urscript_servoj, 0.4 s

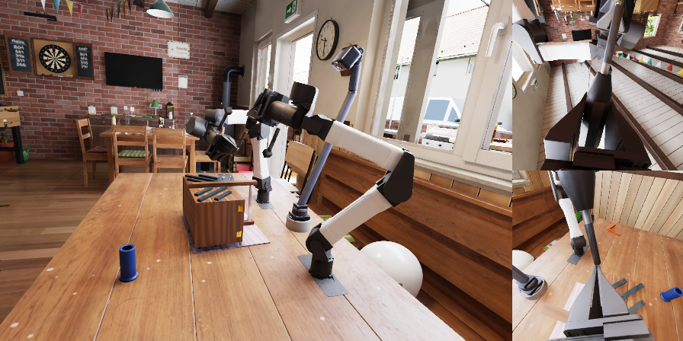R joints 29 11 79 69 24 96, 285 26 328, -33 87 -38, 86 44 26, 1. L joints 38 -41 113 6 59 -10, 239 57 442, 35 -92 18, 88 38 27, 34. Camera 474 923 483, -28 -93 -24, -96 27 7
servoj([0.5146, 0.1939, 1.3838, 1.2064, 0.4156, 1.6737]) # right
rq_move(250) # right
servoj([0.6678, -0.7100, 1.9656, 0.1078, 1.0380, -0.1697]) # left
rq_move(138) # left

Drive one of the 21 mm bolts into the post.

servoj([0.5146, 0.1938, 1.3839, 1.2009, 0.4474, 1.6759]) # right
rq_move(255) # right
servoj([0.6632, -0.7099, 1.9656, 0.1079, 1.0380, -0.1702]) # left
rq_move(172) # left
